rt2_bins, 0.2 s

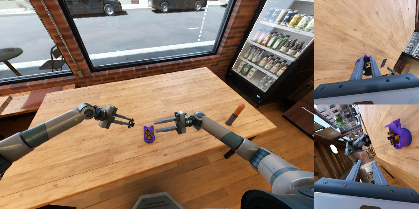R 509 -56 189, -4 100 -7, -50 -8 -86, 41. L 607 127 139, 20 -64 -74, 63 -49 60, 23. Base. Camera 134 -10 778, 68 -9 -73, -13 -99 0

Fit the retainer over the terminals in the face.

0 128 128 128 129 127 129 178 128 107 135 88 119 128 255 128 128 128
